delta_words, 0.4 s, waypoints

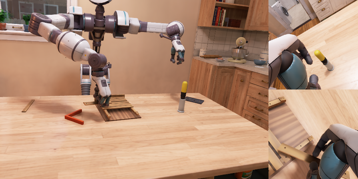R -174 449 1161, -34 90 29, 62 44 -65, 7, tips 24 38 133, 27 74 135, 9 56 78. L 316 234 1485, 0 100 0, -41 0 91, 18, tips 24 -31 134, 25 -85 136, 8 -55 93. Base. Camera 539, 2 29 96, 100 -8 0

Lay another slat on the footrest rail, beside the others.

R right 92 down 3 away 55 tipnear 13 cw 17 tipright 14 close 7t500506498i501495498m500500500 L right 0 open 1t500500500i500500500m500500500 B500500500
